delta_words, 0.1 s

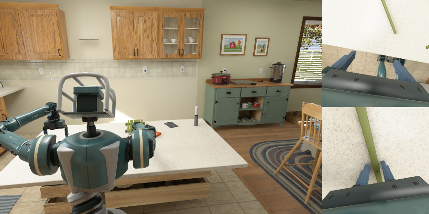R -182 791 1443, 0 100 1, -84 0 54, 34. L -664 560 1170, 0 100 0, 99 0 12, 110. Base. Camera 1568, 0 29 96, 100 0 0

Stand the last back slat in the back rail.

R right 0 tipaway 0 close 34 B500500500
